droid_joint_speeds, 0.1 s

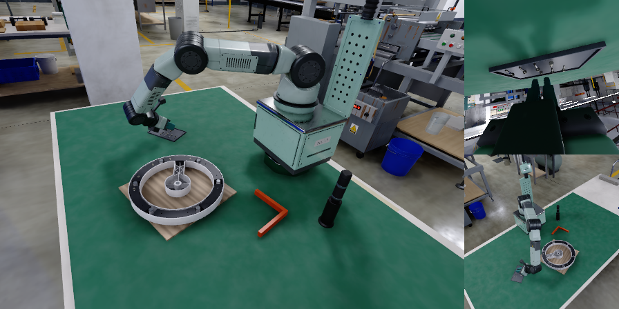R joints 23 80 -15 66 -30 69 -39, 347 -415 36, -69 -38 -62, 48 -88 0, 11. Camera 659 572 616, -45 -68 -58, -85 52 6

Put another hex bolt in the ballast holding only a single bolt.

[0.02, 0.07, 0.00, -0.06, 0.00, -0.01, 0.00, 0.88]
